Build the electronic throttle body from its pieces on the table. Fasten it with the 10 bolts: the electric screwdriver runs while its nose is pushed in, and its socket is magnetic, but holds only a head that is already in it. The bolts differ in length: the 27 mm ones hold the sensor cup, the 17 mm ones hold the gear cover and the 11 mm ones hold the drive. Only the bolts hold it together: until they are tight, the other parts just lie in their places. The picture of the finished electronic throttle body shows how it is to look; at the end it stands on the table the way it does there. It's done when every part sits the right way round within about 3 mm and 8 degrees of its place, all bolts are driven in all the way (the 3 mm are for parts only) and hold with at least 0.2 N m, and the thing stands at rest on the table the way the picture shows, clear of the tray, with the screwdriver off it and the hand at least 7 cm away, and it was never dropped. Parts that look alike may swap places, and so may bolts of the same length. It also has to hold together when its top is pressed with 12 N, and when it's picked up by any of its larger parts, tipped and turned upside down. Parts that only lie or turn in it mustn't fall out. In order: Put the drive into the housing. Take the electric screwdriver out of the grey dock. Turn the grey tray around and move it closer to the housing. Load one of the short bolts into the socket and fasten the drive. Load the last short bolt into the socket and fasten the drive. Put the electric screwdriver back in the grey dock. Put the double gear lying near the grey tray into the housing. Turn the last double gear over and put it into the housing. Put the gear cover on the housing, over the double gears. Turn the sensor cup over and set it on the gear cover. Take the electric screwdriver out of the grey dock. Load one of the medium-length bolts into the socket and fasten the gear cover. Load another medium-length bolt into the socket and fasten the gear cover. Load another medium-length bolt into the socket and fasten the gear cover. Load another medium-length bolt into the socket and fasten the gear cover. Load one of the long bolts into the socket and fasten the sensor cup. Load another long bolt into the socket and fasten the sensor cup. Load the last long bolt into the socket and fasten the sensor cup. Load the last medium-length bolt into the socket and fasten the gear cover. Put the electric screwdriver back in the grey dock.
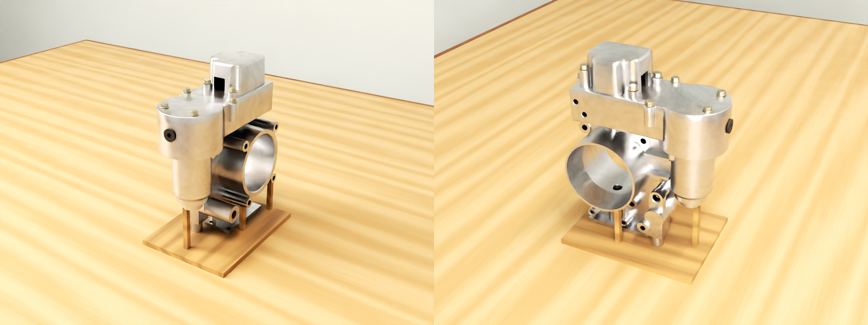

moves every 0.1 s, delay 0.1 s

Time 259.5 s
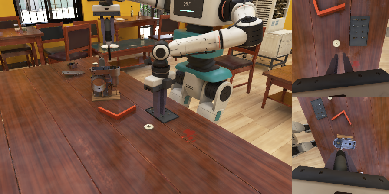C526 R452564537500600501402500482030e460509610 L512622447500600501572499569020e584536443

R500497500 L497517496500498500500
L498508498499499500500
R500499500
hold
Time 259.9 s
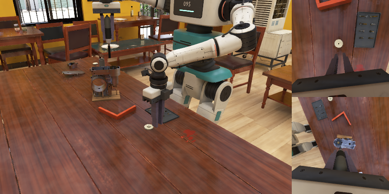C526 R452562537500600500402500482030e460508610 L511630445500600500569500572020e582540445

hold
L500500500
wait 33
L499501501
L496503505
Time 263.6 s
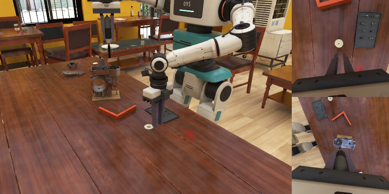C526 R452562537500600500402500482030e460508610 L511630445500600500569500572020e582540444

L491505509500501500500
L485508515500503500500
L482510517500503500500
L484510515500503501500
